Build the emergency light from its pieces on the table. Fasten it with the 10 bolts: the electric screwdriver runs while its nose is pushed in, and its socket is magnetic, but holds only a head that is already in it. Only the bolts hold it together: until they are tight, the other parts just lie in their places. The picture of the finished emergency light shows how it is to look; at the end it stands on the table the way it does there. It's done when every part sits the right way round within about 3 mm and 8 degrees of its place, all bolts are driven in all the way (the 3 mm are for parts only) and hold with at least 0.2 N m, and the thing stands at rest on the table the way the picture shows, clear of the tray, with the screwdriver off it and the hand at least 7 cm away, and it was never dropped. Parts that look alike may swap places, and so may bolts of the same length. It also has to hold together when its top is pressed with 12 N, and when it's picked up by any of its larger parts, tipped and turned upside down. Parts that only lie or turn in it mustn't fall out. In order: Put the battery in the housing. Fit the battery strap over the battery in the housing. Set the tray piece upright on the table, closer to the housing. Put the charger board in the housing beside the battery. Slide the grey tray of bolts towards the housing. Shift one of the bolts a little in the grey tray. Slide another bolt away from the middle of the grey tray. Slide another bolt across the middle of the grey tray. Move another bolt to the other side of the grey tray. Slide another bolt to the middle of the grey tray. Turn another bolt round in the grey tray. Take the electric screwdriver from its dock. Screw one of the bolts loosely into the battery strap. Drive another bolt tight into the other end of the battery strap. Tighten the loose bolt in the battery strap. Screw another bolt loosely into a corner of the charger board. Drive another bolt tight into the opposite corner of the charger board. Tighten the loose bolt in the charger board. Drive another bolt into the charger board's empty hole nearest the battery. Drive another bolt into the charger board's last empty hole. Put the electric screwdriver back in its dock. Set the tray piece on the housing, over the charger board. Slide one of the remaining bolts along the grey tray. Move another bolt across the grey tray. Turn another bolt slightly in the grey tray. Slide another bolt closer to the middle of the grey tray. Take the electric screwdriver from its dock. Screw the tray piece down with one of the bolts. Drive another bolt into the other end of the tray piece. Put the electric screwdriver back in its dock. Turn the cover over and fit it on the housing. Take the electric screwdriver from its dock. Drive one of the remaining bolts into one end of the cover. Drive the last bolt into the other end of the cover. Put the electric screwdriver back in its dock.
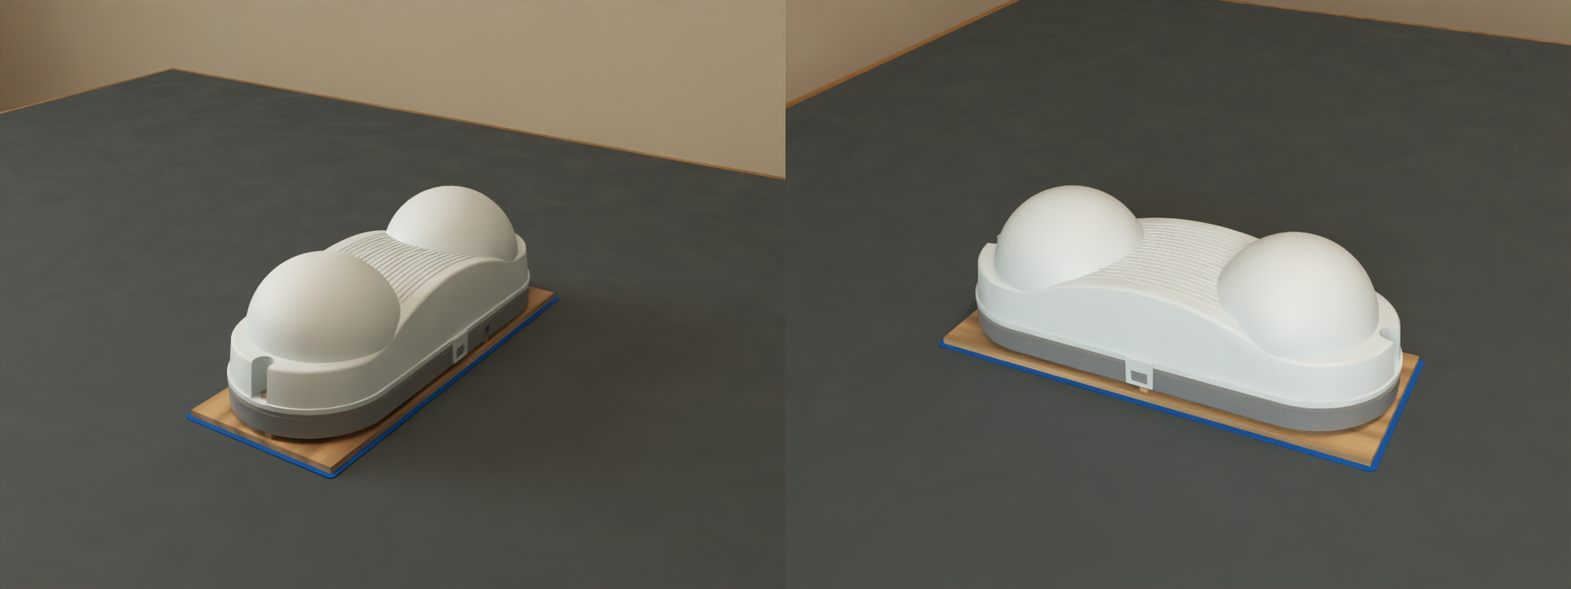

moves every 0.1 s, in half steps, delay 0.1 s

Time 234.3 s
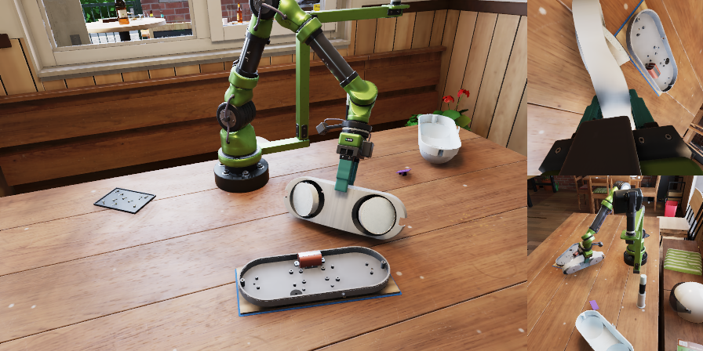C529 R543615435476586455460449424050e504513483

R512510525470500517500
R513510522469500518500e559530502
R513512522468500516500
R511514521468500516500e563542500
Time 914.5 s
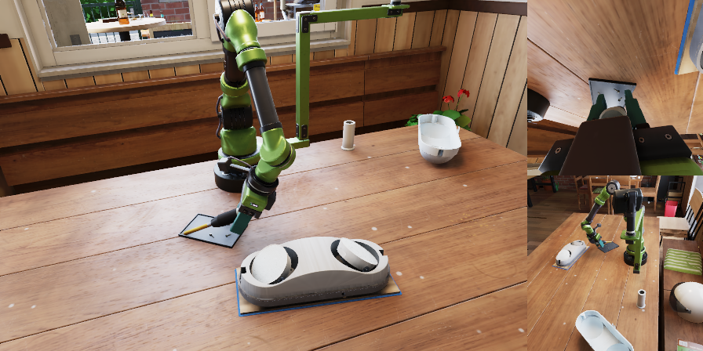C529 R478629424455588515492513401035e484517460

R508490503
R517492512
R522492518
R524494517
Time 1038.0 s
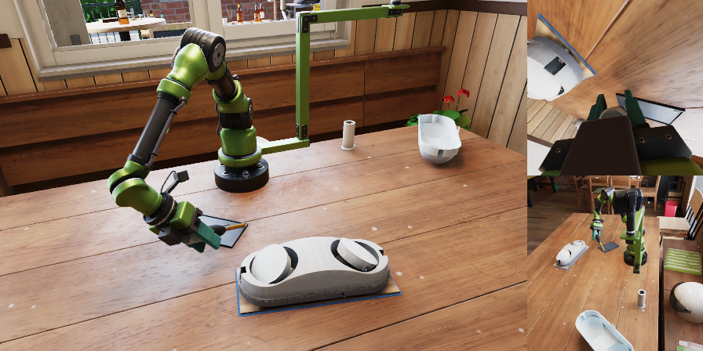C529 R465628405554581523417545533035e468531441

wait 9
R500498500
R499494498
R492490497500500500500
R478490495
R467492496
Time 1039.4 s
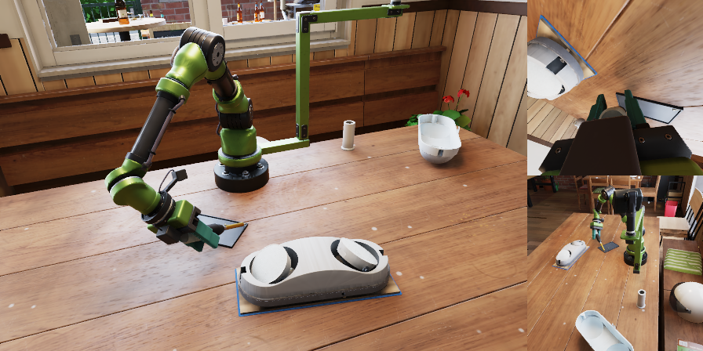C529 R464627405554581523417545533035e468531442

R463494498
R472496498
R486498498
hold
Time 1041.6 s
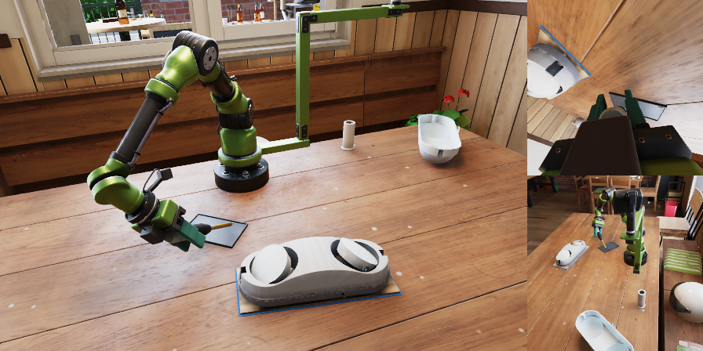C529 R457626404554581523417545533035e464533441

hold
hold
hold
hold
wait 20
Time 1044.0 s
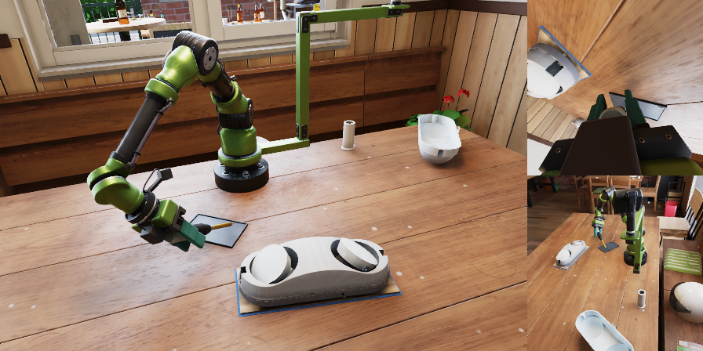C529 R457626404554581523417545533035e464533441

hold
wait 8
R500496500
R507476496498498501500
R515450490494498501500
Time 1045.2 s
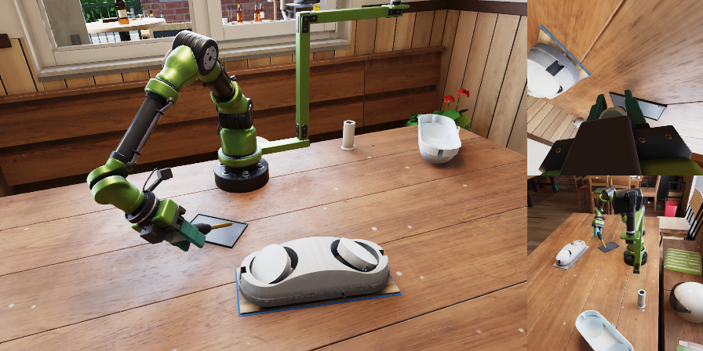C529 R458625404553581523417545533035e464533441

R533434481486496503500
R551426472475494504500
R564426466468492507500
R570430465466492508500
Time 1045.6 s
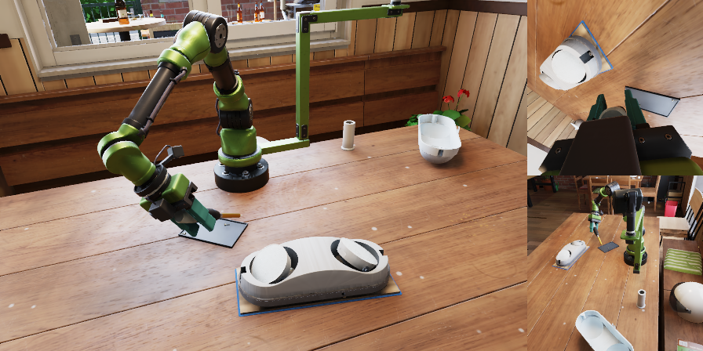C529 R466611399550586512415547523035e469524449

R575436467466490508500
R576440469464490509500
R579442470463490512500
R581444471464490513500
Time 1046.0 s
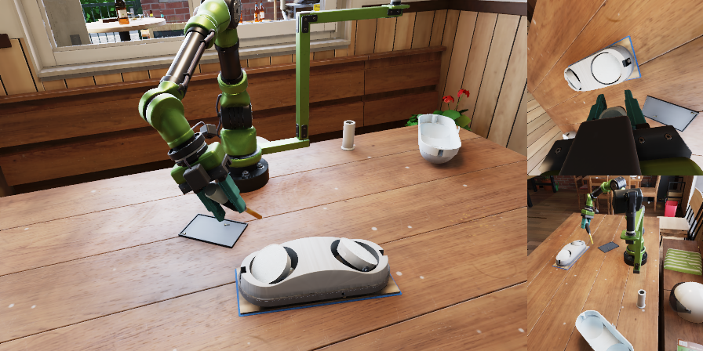C529 R483597392544590491410544504035e477515464

R583448474467490514500
R585450478468490516500
R588452479467490519500
R590454480467490519500
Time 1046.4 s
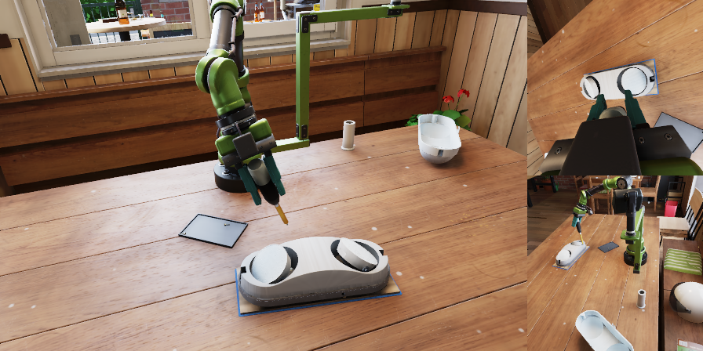C529 R502586386534589470406531486035e481510476

R590460480468490520500
R590466480469490522500
R591476481470492521500
R585490482474492520500
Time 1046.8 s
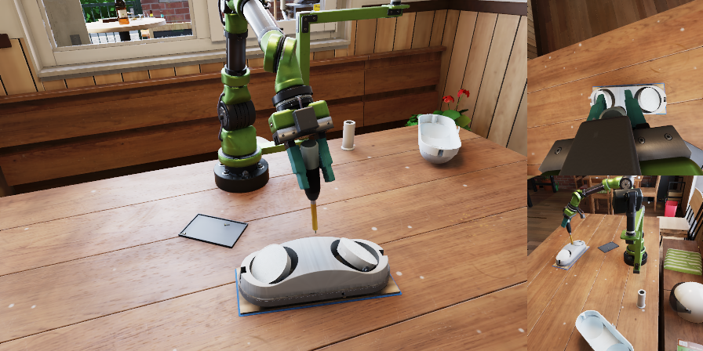C529 R520579382524585453404513475035e484509481

R567510482482494513500
R545524487488498508500
R521532494
R506534499
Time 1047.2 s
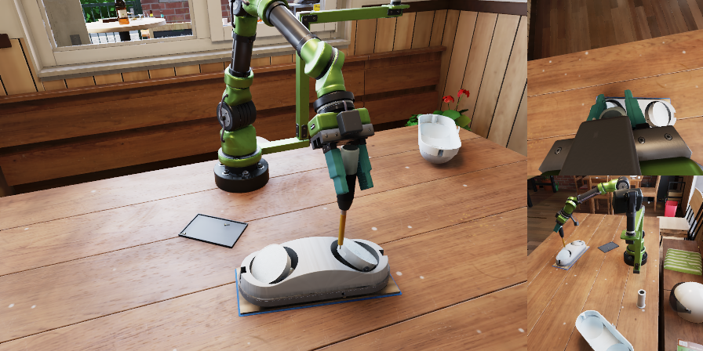C529 R535581379516579441405497470035e491511479

R500522500
hold
hold
hold
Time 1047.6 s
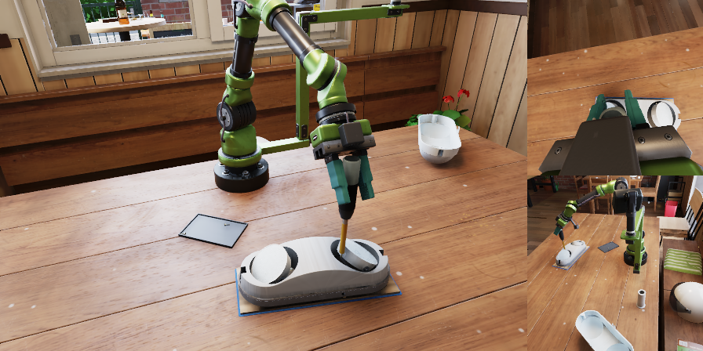C529 R536585378516579441405497470035e493511477

hold
hold
R498498501498500501500
hold
hold
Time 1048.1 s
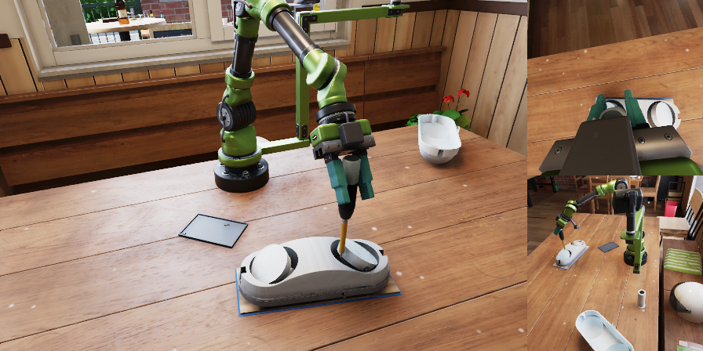C529 R535585378516579440405497470035e493511477

hold
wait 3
R498500496
R496502496
R496518497
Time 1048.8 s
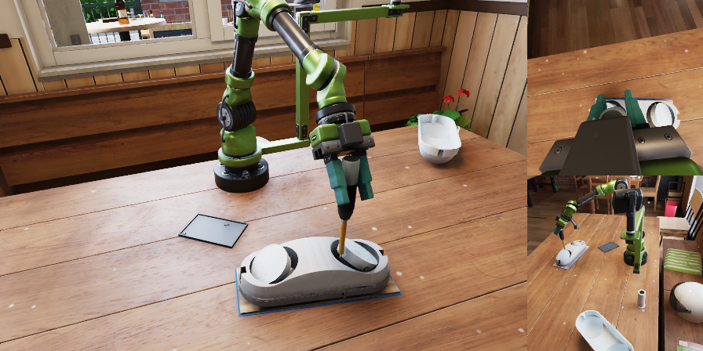C529 R535585378516578440405496470035e493511477

R497538499
R497546499
R497544499
R499528498
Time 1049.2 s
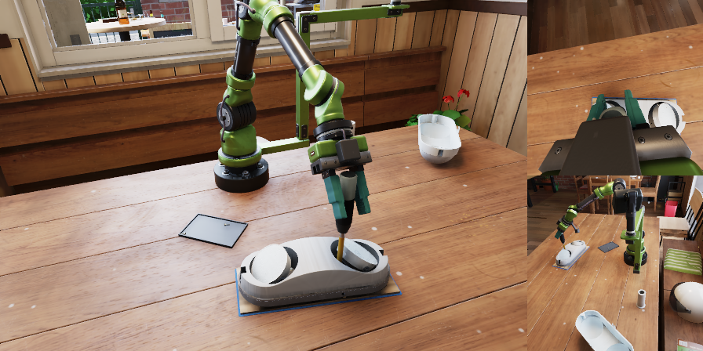C529 R534593378516578440405496470035e495512475

R500514500
hold
hold
hold
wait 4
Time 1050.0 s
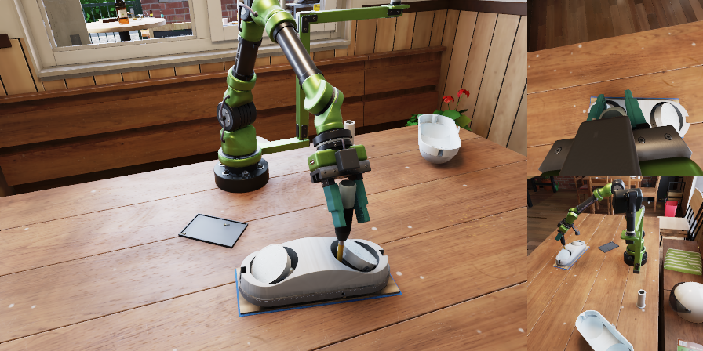C529 R534596377516578440405496470035e496513473

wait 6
R501500502
R502500504
hold
hold
hold
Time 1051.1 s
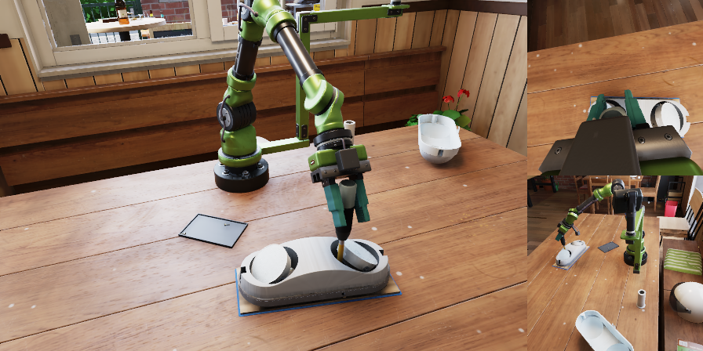C529 R535596378516578440405496470035e496513474

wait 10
R500500500
R500502500
R500504500
R498504501
hold
R501500502
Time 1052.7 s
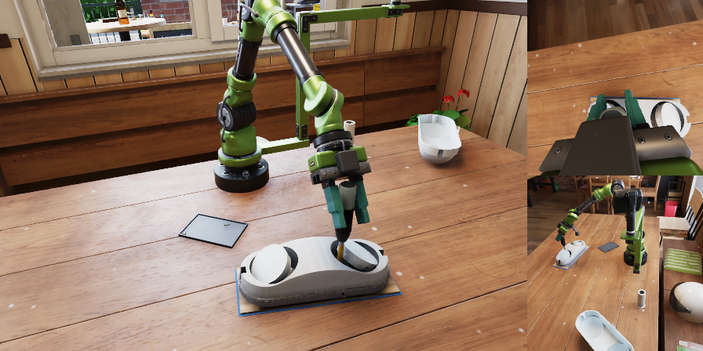C529 R534597378516578440405496470035e497513473

hold
hold
R500500500
hold
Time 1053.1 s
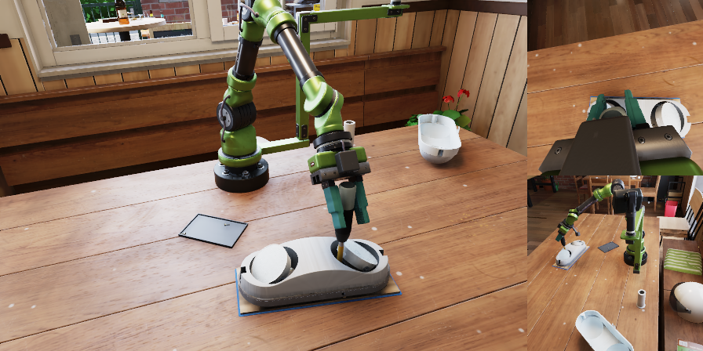C529 R535598378516578440405496470035e497513473

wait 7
R501502502
R501504502
R501506502
hold
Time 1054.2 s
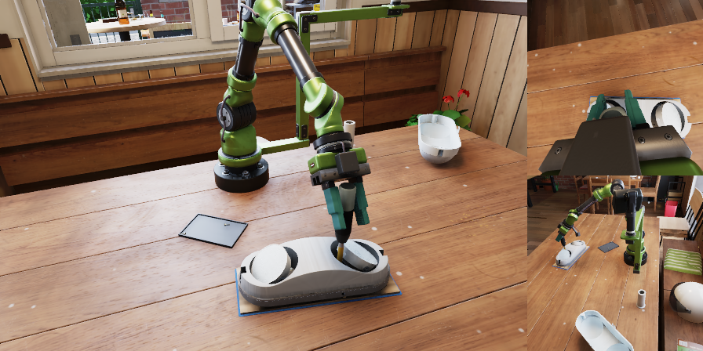C529 R535598378516578440405496470035e497514473

hold
R501500502502500499500
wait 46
R501502502
R501506502
R501508502
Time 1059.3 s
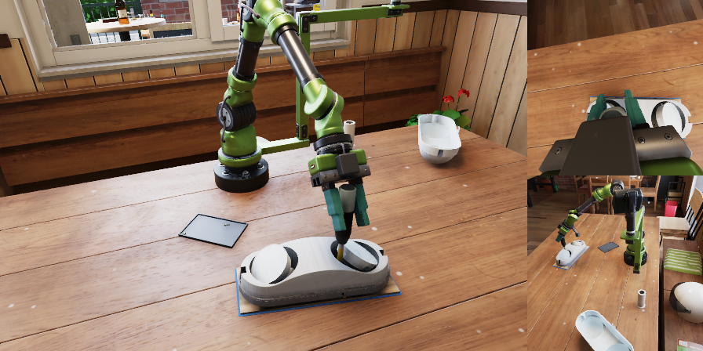C529 R535599378515578440405496470035e497514473

R501510502
R501512502
hold
R501510502
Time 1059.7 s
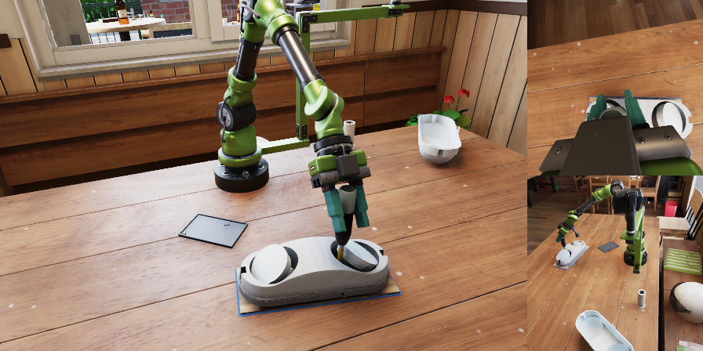C529 R535599378515578440405496470035e498514473

hold
hold
hold
hold
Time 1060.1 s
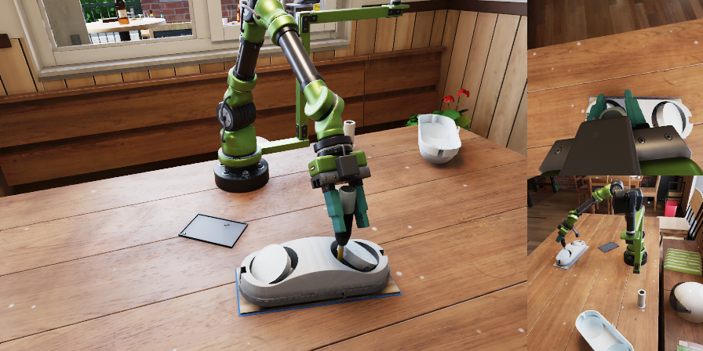C529 R535599378515578440405496470035e498514473

hold
R502510504
hold
R501510502
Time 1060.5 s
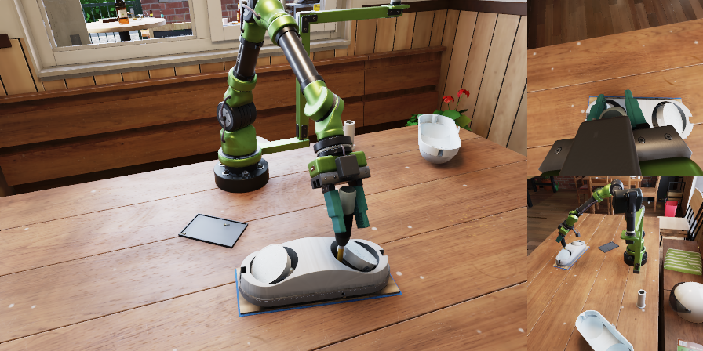C529 R535600378515578440405496470035e498514473

hold
hold
hold
hold
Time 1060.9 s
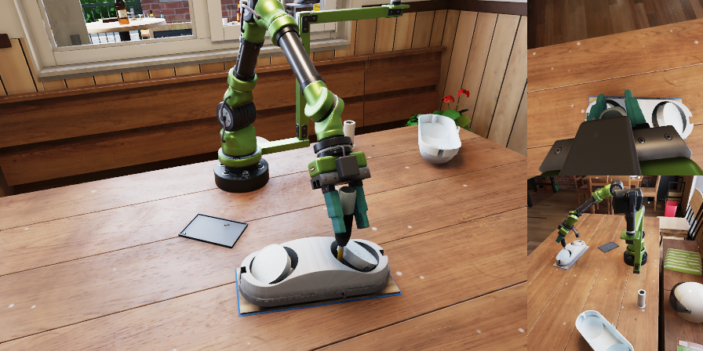C529 R535600378515578440405496470035e498514473

R501510502
hold
hold
hold
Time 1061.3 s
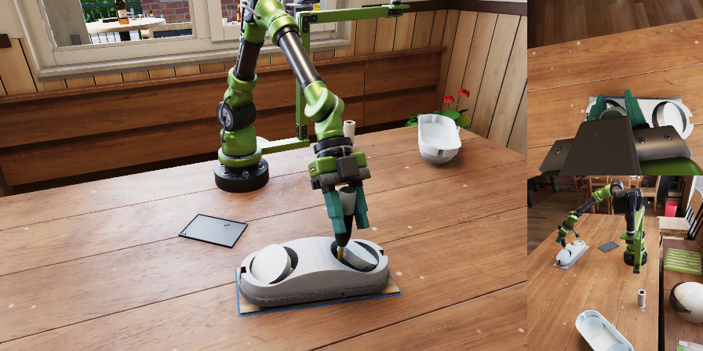C529 R535600378515579440405496470035e498514472

hold
hold
R501510502
hold
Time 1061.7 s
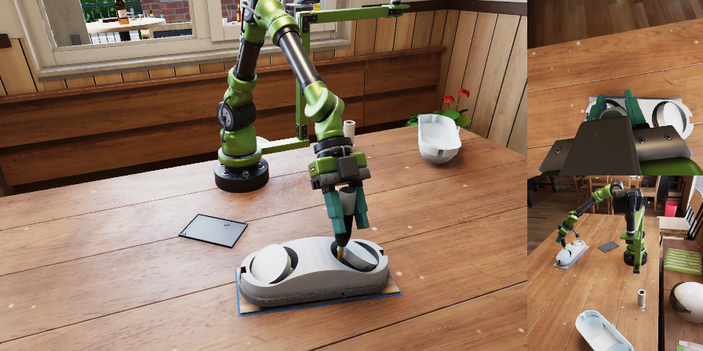C529 R535600378515578440405496470035e498514472

hold
hold
hold
hold
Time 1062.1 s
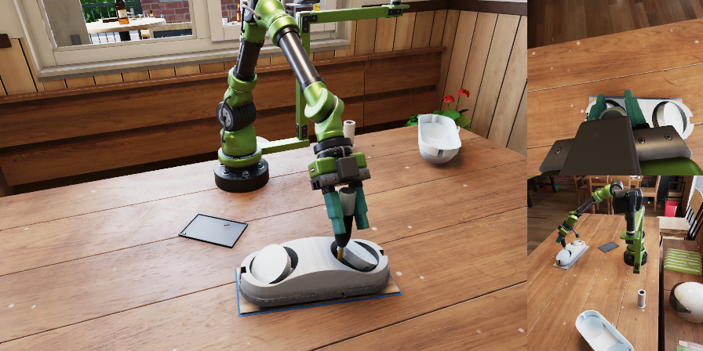C529 R535600378515578440405496470035e498514472

hold
hold
hold
hold
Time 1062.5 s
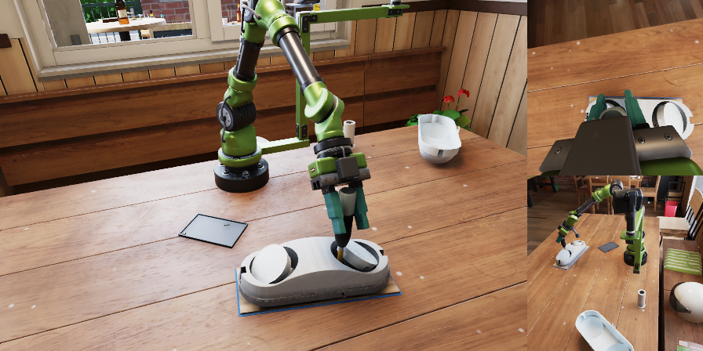C529 R535600378515578440405496470035e498514472

R501508502
hold
hold
hold
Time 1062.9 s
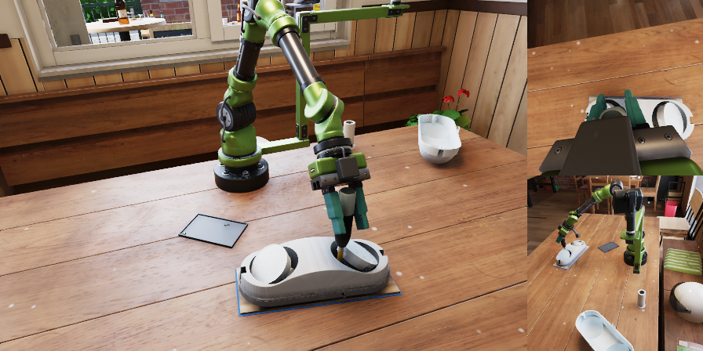C529 R535600378515578440405496470035e498514472

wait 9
R502504504502496499500
R504496503502492499500
R501492502501494497500
R501490502501496497500
R503488501502498499500
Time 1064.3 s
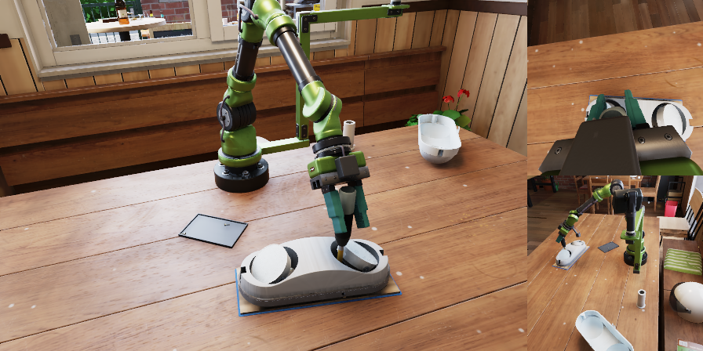C529 R535600378518578440406496467035e496514472

hold
R500496500
hold
hold
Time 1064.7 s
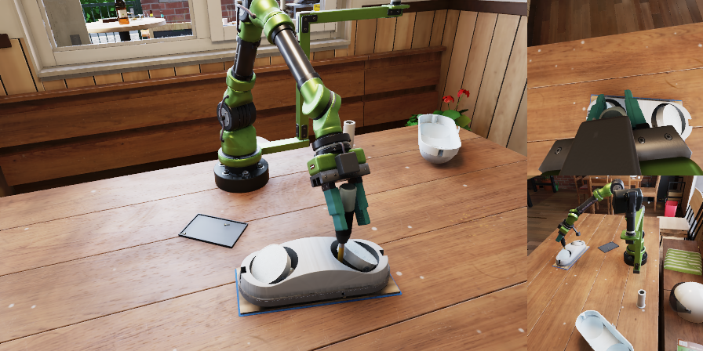C529 R535598378519579441406496466035e495513472

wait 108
R500490500
R501470502
R501454502
R503452501
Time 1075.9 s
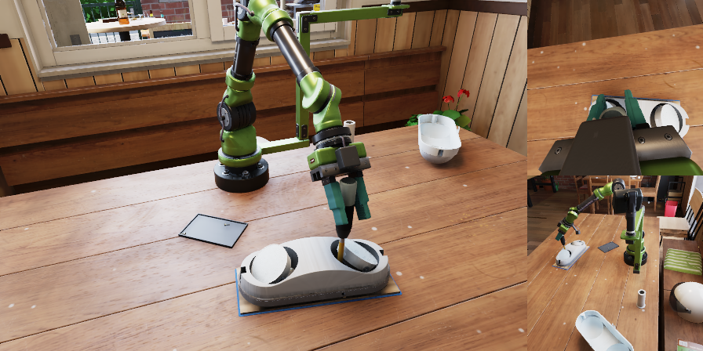C529 R535594378519579441406497466035e494513473

R505448506
R514438520501496502500
R528438539504488504500
R549454558506478508500
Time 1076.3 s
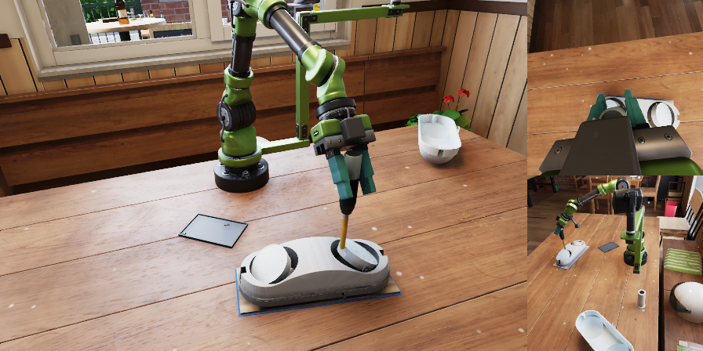C529 R537582381519579442407496463035e491511478

R561474570508468512500
R562490572510462515500
R561498570512460514500
R560500571512458514500
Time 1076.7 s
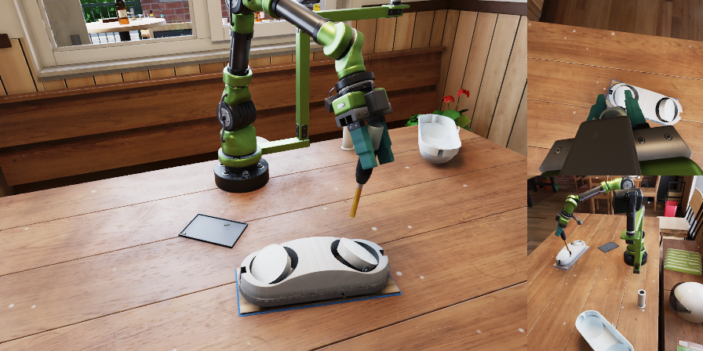C529 R550577397524585453420491441035e489509483

R556502573511456513500
R553502576511456513500
R552500577510458511500
R551500580510458511500
